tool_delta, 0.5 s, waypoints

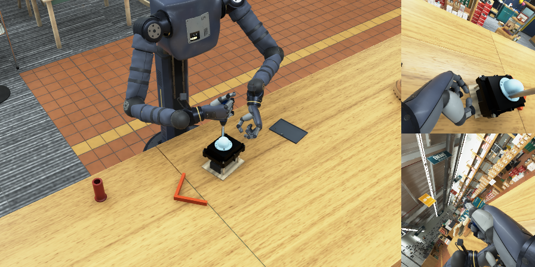R 116 1105 1438, 63 -12 77, 76 -13 -64, 0, tips 67 94 79, 21 38 76, 5 30 67, -11 29 66, -28 41 75. L 166 1326 1451, -69 57 -45, -69 -33 64, 4, tips 18 -33 106, 18 -60 108, 6 -44 74, -10 -40 66, -21 -39 59. Base. Camera 1415, 0 67 74, 100 1 0

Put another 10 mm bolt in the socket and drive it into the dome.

R488498502500500500500t496502501i500500496m500501494r499501496l500500498 L500500500500500500499t500500500i500500500m500500500r500500500l500500500 B500500500
